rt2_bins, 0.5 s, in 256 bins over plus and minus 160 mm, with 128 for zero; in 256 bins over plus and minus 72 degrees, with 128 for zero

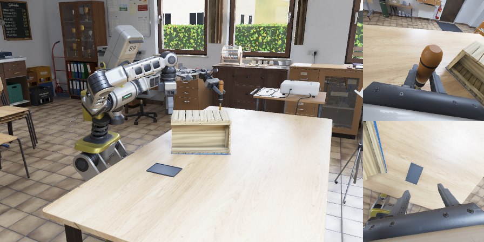R 432 -247 329, 0 1 -100, 44 -90 0, 70. L 526 572 243, 74 -43 -52, -50 -87 0, 30. Base. Camera 846 -1460 662, -27 92 -29, 96 28 0

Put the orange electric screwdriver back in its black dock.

0 127 127 126 127 128 127 93 128 128 86 128 128 128 254 128 128 128
